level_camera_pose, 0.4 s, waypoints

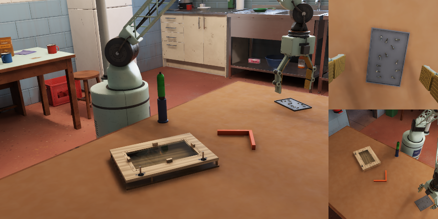R 570 492 1514, -3 100 -1, 95 3 32, 150. Base. Camera 574, -2 35 94, 100 5 0
R642623629497600499595503532150 B500500500

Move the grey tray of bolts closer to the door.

R643624629499600500595501532150
